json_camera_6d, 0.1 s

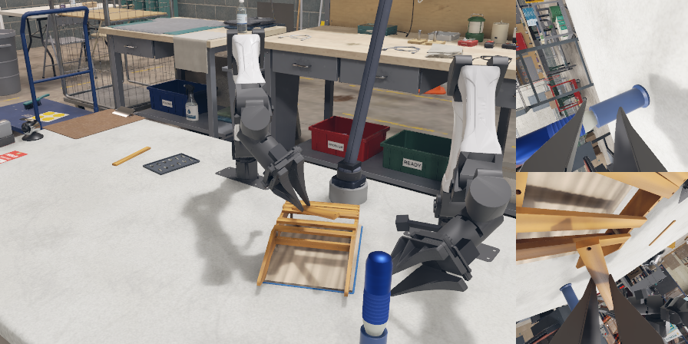R 94 68 1139, 63 74 -24, 77 -55 31, 15. L 210 177 872, -76 60 -24, 56 80 21, 33. Camera 618, -2 -92 -38
{"right": {"position": [0.094, 0.068, 1.139], "rotation": [-0.099, 0.377, 0.921, 0.773, -0.554, 0.310], "gripper": 0.015}, "left": {"position": [0.210, 0.177, 0.872], "rotation": [-0.316, -0.030, 0.948, 0.565, 0.797, 0.213], "gripper": 0.033}}

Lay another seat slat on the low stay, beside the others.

{"right": {"position": [0.094, 0.067, 1.150], "rotation": [-0.305, 0.390, 0.869, 0.733, -0.487, 0.476], "gripper": 0.010}, "left": {"position": [0.247, 0.190, 0.853], "rotation": [-0.337, 0.023, 0.941, 0.664, 0.715, 0.220], "gripper": 0.038}}
